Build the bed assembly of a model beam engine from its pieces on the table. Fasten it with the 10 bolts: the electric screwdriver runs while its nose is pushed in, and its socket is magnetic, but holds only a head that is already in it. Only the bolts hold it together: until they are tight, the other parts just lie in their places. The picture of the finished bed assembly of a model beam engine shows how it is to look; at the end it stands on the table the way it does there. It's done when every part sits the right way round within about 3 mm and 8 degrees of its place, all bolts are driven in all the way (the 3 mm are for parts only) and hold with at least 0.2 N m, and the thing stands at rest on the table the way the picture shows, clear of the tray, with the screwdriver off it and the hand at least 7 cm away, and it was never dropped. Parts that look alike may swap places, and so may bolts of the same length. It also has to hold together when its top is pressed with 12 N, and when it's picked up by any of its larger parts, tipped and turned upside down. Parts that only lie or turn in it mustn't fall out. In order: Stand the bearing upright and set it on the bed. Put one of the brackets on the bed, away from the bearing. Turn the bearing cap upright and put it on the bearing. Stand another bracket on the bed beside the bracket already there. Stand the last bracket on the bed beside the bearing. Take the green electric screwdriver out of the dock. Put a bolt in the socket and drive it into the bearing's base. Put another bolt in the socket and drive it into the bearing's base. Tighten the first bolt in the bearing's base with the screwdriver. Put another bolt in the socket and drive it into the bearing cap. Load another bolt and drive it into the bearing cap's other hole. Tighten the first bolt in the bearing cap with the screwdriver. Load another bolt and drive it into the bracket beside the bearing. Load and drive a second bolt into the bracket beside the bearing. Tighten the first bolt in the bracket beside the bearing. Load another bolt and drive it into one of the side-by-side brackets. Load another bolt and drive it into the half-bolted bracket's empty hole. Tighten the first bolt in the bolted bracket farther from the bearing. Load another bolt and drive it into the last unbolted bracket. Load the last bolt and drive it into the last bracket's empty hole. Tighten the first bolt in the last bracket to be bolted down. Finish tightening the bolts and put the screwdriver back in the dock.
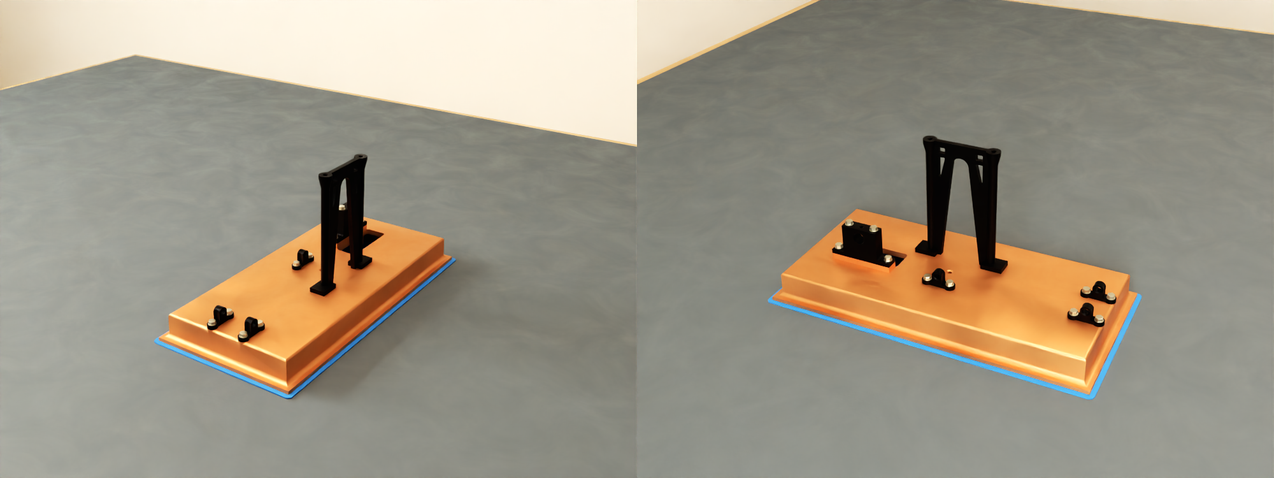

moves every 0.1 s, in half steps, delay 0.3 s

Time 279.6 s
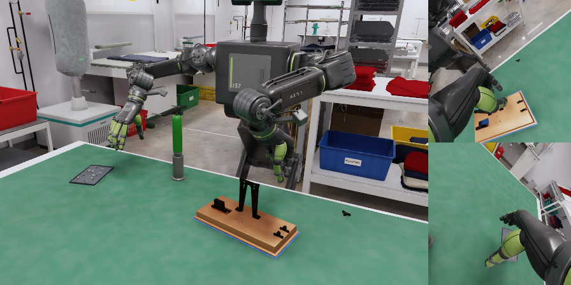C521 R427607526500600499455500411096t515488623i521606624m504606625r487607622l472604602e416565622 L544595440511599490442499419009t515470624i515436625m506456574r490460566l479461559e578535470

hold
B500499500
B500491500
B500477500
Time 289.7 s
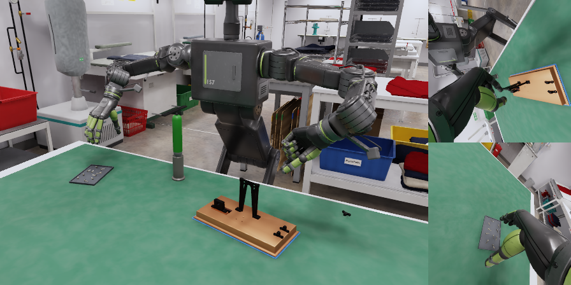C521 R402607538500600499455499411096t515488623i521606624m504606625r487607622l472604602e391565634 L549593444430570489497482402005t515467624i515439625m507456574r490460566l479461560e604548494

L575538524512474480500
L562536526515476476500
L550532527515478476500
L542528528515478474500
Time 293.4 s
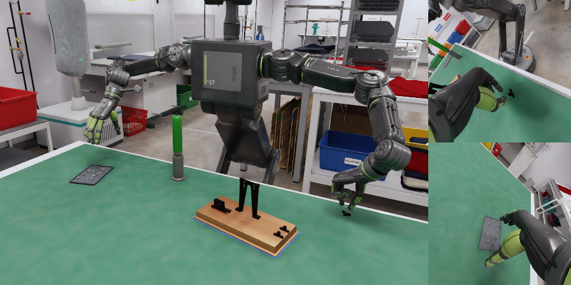C521 R402607538500600500455500411096t515488623i521606624m504606625r487607622l472604602e391564634 L598631465500600500559500419005t515467624i515439625m507456574r490460566l479461560e621553509

L502512502
L500508498
L500506500
L500504502
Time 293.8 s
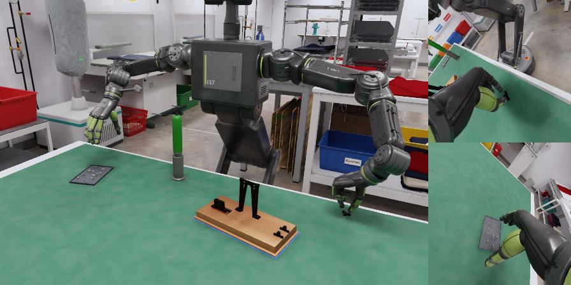C521 R402607538500600500455500411096t515488623i521606624m504606625r487607622l472604602e391564634 L599635467499600501559501419005t515467624i515439625m507456574r490460566l479461560e621554509

L500502502
L502500502
L503500505
L503500505
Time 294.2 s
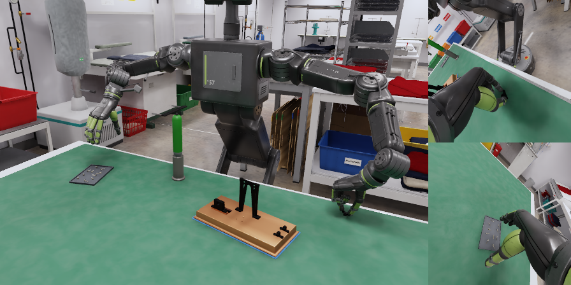C521 R402607538500600500455500411096t515488623i521606624m504606625r487607622l472604602e391564634 L599637467499600501559501419005t515467624i515439625m507456574r490460566l479461560e620555508

L505500505
L505500505
L505500505
L503500505
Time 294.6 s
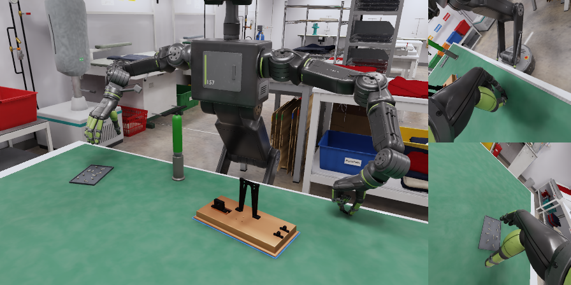C521 R402607538500600500455500411096t515488623i521606624m504606625r487607622l472604602e391564634 L600637467499600501559501419005t515468624i515439625m507456574r490460566l479461560e621554509

L503500505
L503500505
L503498505t501504500i500496500
Lt501505500
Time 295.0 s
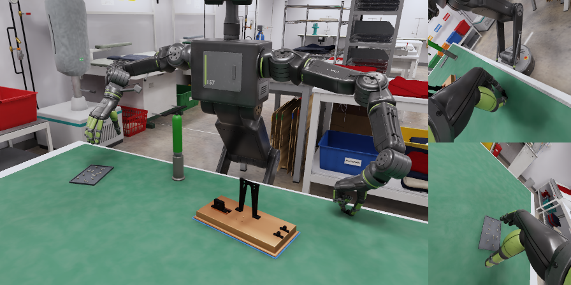C521 R402607538500600500455500411096t515488623i521606624m504606625r487607622l472604602e391564634 L601637468499600500559501419005t515468624i515439625m507456574r490460566l479461560e621554509

L500496502
L500494502t500502500
L500492502t499500500
L498486502t500499500
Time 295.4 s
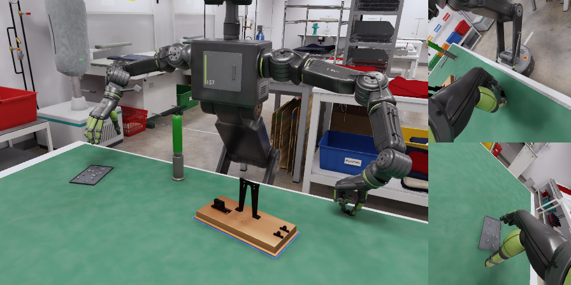C521 R402607538500600500455500411096t515488623i521606624m504606625r487607622l472604602e391564634 L602637468499600501559501419010t515471624i515436625m507456574r490460566l479461560e621554510

L496480499t500499500
L494476497
L491476494e500488498
L491480492
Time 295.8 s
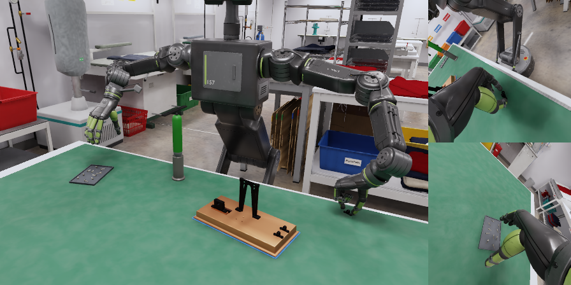C521 R402607538500600500455500411096t515488623i521606624m504606625r487607622l472604602e391564634 L602636469499600501559501419011t515472624i516435625m507456574r490460566l479461560e622554510

L493484493
L494490497
hold
hold
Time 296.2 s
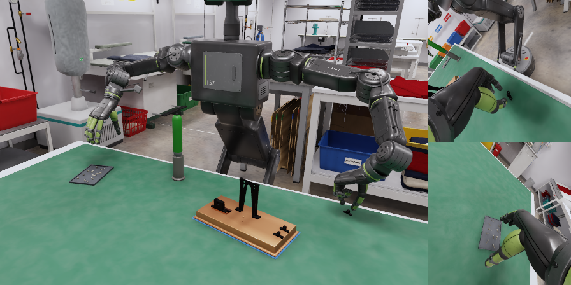C521 R402607538500600500455500411096t515488623i521606624m504606625r487607622l472604602e391565634 L600632467499600500559501419010t515471624i515435625m507456574r490460566l479461560e622552510

hold
hold
hold
hold
hold
hold
L500498502
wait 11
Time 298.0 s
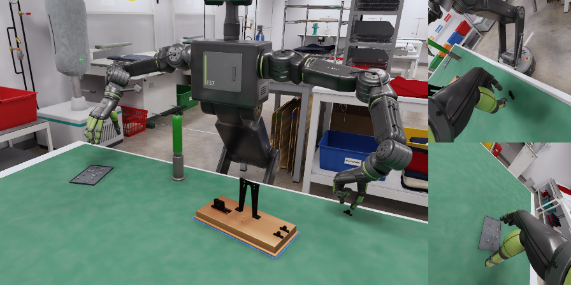C521 R402607538500600500455500411096t515488623i521606624m504606625r487607622l472604602e391565634 L599631467499600501559501419010t515471624i515435625m507456574r490460566l479461560e622552510

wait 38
Lt500499500
L502498502498498500500t501492498i501507498m500500499r500500499l500499499
L504498503t501482495i502516495m500500497r500500497l501500497
L502498502500498500500t503475491i504524491l501500497
Lt502481493i503518493m500500497r500500497l501500497
Lt501489496i501511496m500500497r500500497l501500497
L500498502t501492497i500507497m500500497
Lt499510503i498491503m500500502r500500502l499500503
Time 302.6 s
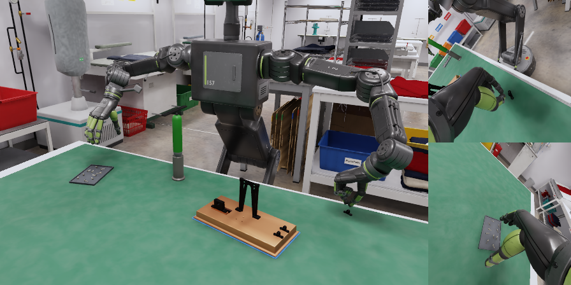C521 R402607538500600500455500411096t515488623i521606624m504606625r487607622l472604602e391565634 L600631467500600500560500420000t516458621i517447622m507456572r490460564l479461557e622551510

Lm499499503r500501503l499499504
hold
Lm500500502r500500502l500500502
Li500498501
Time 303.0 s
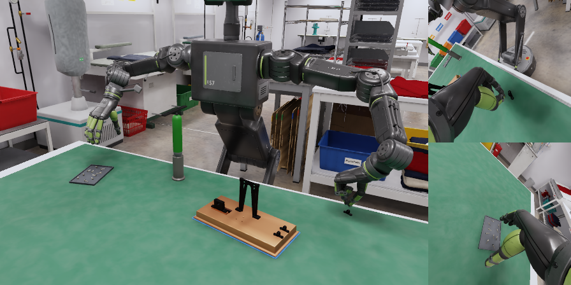C521 R402607538500600500455500411096t515488623i521606624m504606625r487607622l472604602e391565634 L600631467500600500560500420000t515461622i516445623m507456570r491460563l479461557e622551510

hold
Lm500501501r499500501
hold
hold
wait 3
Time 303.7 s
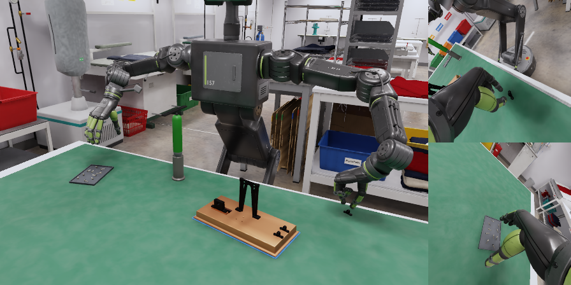C521 R402607538500600500455500411096t515488623i521606624m504606625r487607622l472604602e391565634 L600631467500600500560500420005t515468624i516438626m506457574r490460566l478461560e622551510

hold
L500500502
L502504502
L503508505
L503510505
L503510505
L503508505
L501508504498500500500
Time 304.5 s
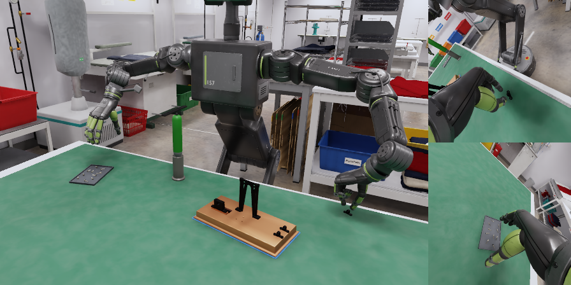C521 R402607538500600500455500411096t515488623i521606624m504606625r487607622l472604602e391565634 L601632467499600500560500420005t515468624i516438626m506457574r490460566l478461560e622552510

L501508504
L503508505
L503508505
L501508504
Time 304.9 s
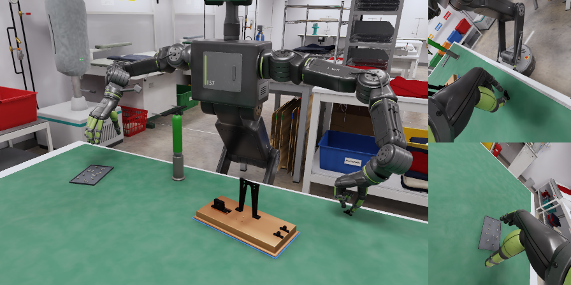C521 R402607538500600500455500411096t515488623i521606624m504606625r487607622l472604602e391565634 L601635468500600500560500420005t515468624i516438626m506457574r490460566l478461560e622552510

L502508502
L500510502
L500508502
L500498500
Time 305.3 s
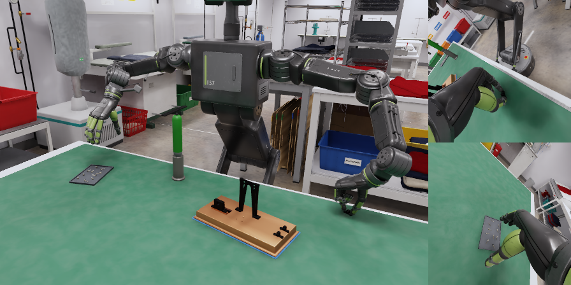C521 R402607538500600500455500411096t515488623i521606624m504606625r487607622l472604602e391565634 L602637468500600499560500420005t515468624i516438626m506457574r490460566l478461560e622553510

hold
Li499500500
hold
L500498502
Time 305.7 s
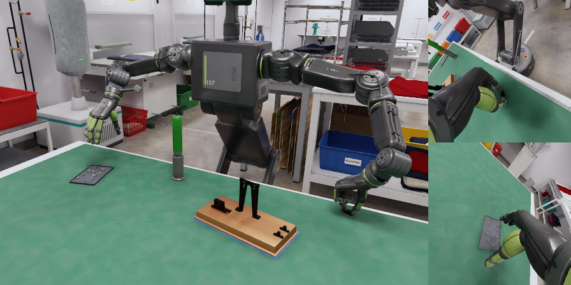C521 R402607538500600500455500411096t515488623i521606624m504606625r487607622l472604602e391565634 L602637468500600499560500420005t515468624i516439626m506457574r490460566l478461560e622553510

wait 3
Lt500496500i500505500
hold
Lt500496500i501506500
Lt500499500i500502500
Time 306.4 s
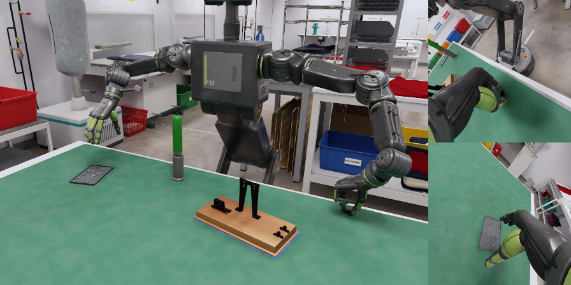C521 R402607538500600500455500411096t515488623i521606624m504606625r487607622l472604602e391565634 L602637468500600499560500420005t515468624i515439625m506457574r490460566l478461560e622553510

Lt500495499i501506498m500500499r500499499l501500499
Lt500494498i501507497m500500497r500500497l501500497
hold
Lm500500497r500500497
Lt501494498m500500497r500500497l500500498
Lm500500497l500500498
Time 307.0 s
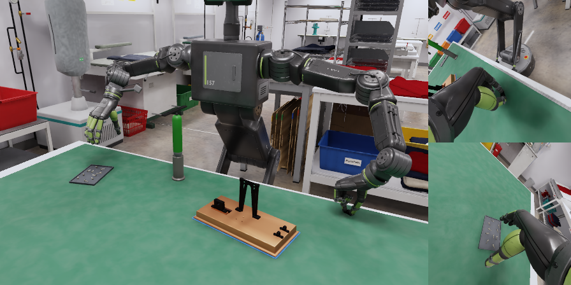C521 R402607538500600500455500411096t515488623i521606624m504606625r487607622l472604602e391565634 L602637469500600499560500420002t515466625i516442626m506457573r490460565l479461559e622553510

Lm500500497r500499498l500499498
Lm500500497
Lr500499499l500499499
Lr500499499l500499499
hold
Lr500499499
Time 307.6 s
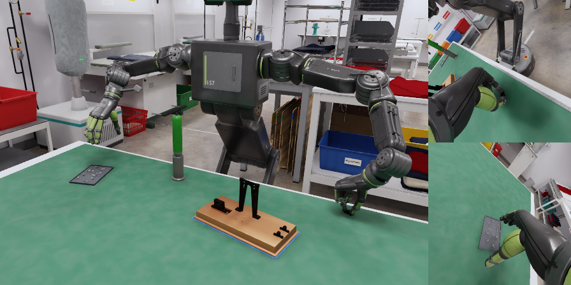C521 R402607538500600500455500411096t515488623i521606624m504606625r487607622l472604602e391565634 L602637469500600499560500420002t515466624i516442626m507456567r490459560l478459554e622553510

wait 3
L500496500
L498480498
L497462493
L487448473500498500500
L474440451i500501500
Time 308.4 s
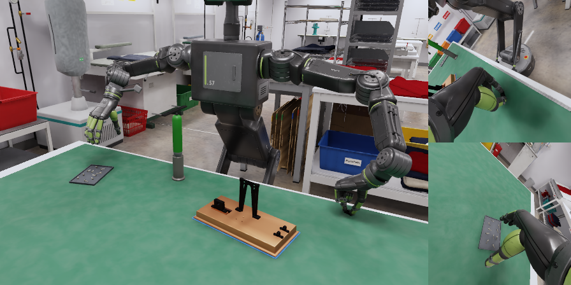C521 R402607538500600500455500411096t515488623i521606624m504606625r487607622l472604602e391565634 L602637468500600500560500420002t515466624i516442626m507456567r490458559l478459554e622553510

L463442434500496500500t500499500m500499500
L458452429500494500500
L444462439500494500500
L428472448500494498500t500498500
